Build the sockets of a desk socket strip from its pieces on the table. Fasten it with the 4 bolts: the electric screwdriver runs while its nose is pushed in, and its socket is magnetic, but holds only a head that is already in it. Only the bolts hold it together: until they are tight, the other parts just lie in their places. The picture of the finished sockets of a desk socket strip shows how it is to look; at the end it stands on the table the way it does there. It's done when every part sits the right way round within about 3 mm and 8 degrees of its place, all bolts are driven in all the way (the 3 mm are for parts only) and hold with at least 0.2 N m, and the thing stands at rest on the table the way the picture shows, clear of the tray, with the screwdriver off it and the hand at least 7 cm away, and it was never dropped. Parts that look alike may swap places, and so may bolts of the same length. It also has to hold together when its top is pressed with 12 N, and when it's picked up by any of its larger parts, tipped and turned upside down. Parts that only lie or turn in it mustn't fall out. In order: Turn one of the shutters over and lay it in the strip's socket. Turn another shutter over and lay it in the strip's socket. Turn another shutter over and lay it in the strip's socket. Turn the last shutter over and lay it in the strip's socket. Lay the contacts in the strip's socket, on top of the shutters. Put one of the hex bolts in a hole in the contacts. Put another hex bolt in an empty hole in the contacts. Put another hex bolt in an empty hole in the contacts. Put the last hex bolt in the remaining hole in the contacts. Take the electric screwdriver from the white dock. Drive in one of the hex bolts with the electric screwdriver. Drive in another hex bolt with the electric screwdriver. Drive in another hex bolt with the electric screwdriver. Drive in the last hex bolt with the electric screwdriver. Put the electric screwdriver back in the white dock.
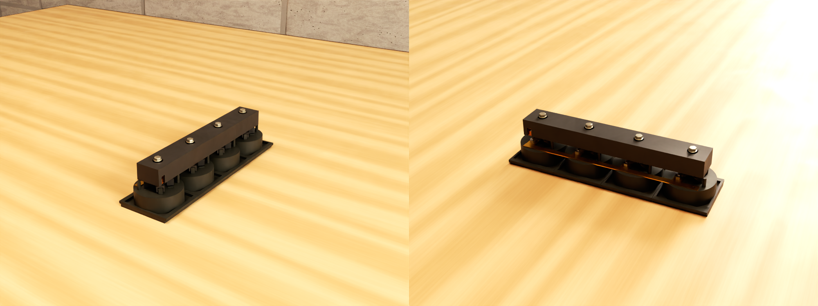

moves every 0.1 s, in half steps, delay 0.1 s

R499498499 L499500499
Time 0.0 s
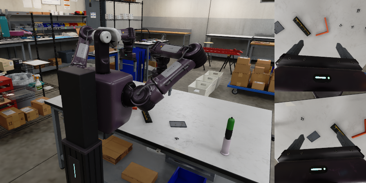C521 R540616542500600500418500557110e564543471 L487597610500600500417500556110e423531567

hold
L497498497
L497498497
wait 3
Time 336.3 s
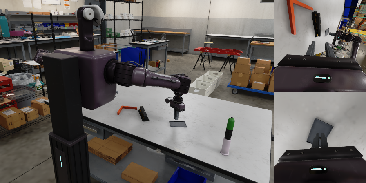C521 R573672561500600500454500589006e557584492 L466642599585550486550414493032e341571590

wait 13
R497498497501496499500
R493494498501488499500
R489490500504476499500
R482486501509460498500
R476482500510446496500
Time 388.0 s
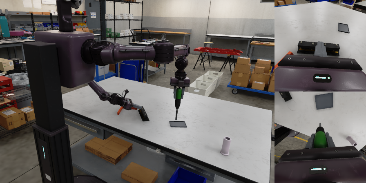C521 R567620533500600500600500493034e528540472 L513666594591538515516500401000e393594607

L520506504
L522508504
L515510502
L508512500
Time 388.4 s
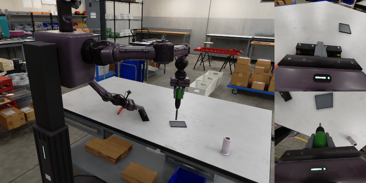C521 R567621533500600500600500493034e528540472 L518669595591538515516500401000e397595602

L501512501
L499510501
L497508500
L494512500
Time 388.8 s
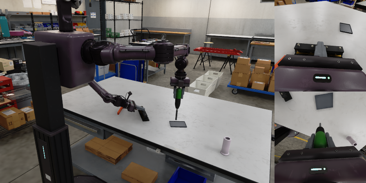C521 R566620533500600500600500493034e528540472 L520670595592537515516500401000e398596600

L494514500
hold
hold
L492516500
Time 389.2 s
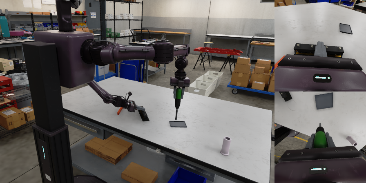C521 R566620532500600500600500493034e528540472 L520670595592536515517500401000e399597599

hold
hold
hold
hold
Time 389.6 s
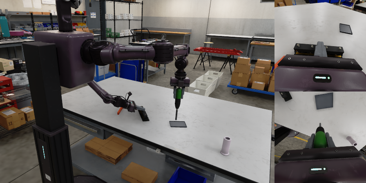C521 R566620532500600500600500493034e528540472 L520670595592535515516500401000e399597599

hold
hold
hold
hold
hold
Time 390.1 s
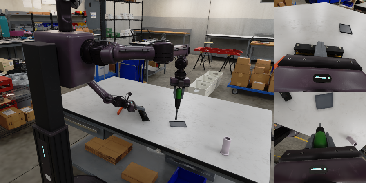C521 R566620532500600500600500493034e528540472 L520670595592535515516500401000e399597599

hold
hold
hold
hold
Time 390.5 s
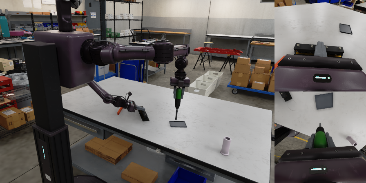C521 R566620532500600500600500493034e528540472 L520670595592535515516500401000e399597599

hold
hold
hold
hold
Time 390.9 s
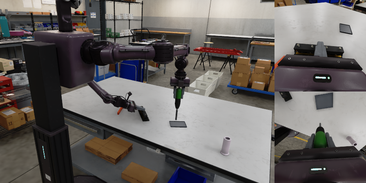C521 R566620532500600500600500493034e528540472 L520670595592535515516500401000e399597599

hold
hold
hold
hold
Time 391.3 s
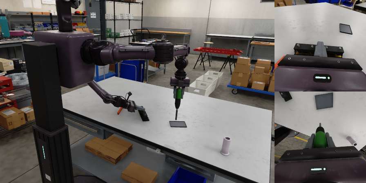C521 R566620532500600500600500493034e528540472 L520670595592535515516500401000e399597599

hold
hold
hold
hold
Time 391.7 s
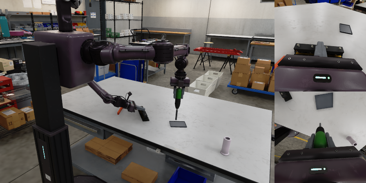C521 R566620532500600500600500493034e528540472 L520670595592535515516500401000e399597599

hold
hold
R494496503500498500500
R487496512500492500500
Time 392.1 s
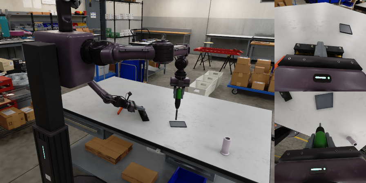C521 R566620533500600500600500493034e528540472 L520670595592535515516500401000e399597599

R474496524500484500500e504490516
R457496539500474500500
R443496553500466500500
R431496566500456500500e507478540
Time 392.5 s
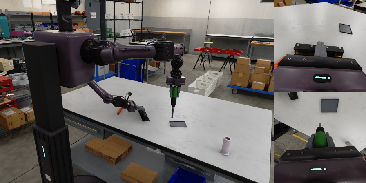C521 R560620539500600500600500508034e528539474 L520670595592535515516500401000e399597599

R423498573500450500500
R422496577500450500500
R419496580501450501500e504480567
R417498581501448501500
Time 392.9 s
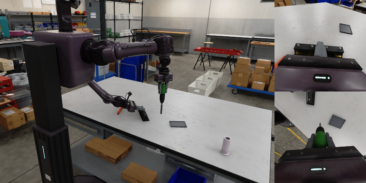C521 R543620556500600500590500544034e530535484 L520670595592535515516500401000e399597599

R419498577500450500500
R426502573500454500500
R441506565501458501500
R458518549498468504500
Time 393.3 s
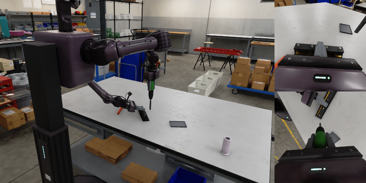C521 R526621573500600500567500574034e529531501 L520670595592535515516500401000e399597599

R475526534497480506500
R489532521496490504500e491506544
R501530510496496504500
R503522506497500503500
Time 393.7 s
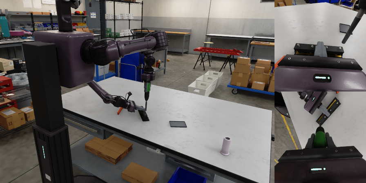C521 R522628580497600496556505583034e528532512 L520670595592535515517500401000e399597599

R503512503499500501500
R500504503499500501500
hold
R497496500
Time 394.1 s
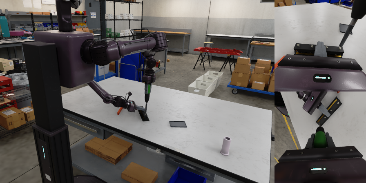C521 R523631580495600495556507582034e527534515 L520670595592535515517500401000e399597599

hold
hold
hold
hold
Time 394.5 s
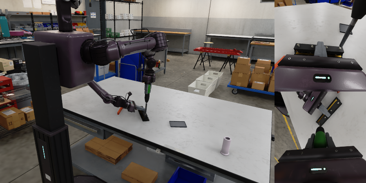C521 R523631580495600495556507582034e527534515 L520670595592535515516500401000e399597599

hold
hold
hold
hold
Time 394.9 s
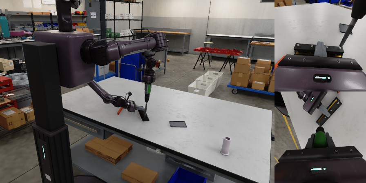C521 R523631580495600495556507582034e527534515 L520670595592535515516500401000e399597599

hold
hold
hold
hold
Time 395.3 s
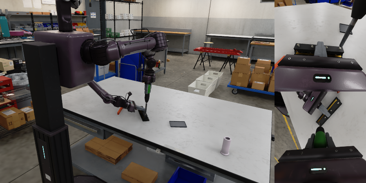C521 R523631580495600495556507582034e527534515 L520670595592535515516500401000e399597599

hold
hold
hold
hold
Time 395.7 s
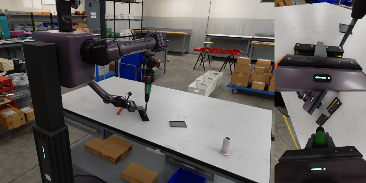C521 R523631580495600495556507582034e527534515 L520670595592535515516500401000e399597599

hold
hold
hold
hold
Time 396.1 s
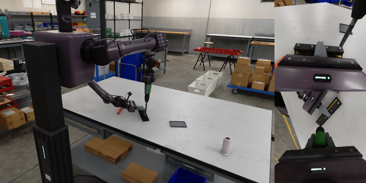C521 R523631580495600495556507582034e527534515 L520670595592535515516500401000e399597599

hold
hold
hold
hold
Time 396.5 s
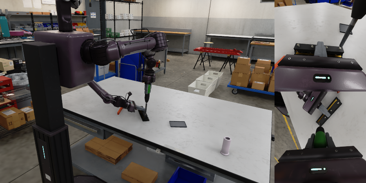C521 R523631580495600495556507582034e527534515 L520670595592535515516500401000e399597599

hold
hold
hold
hold
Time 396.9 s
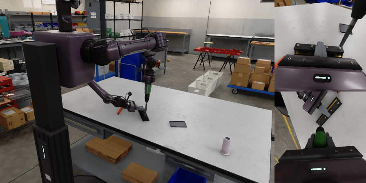C521 R523631580495600495556507582034e527534515 L520670595592535515516500401000e399597599

hold
hold
hold
hold
hold
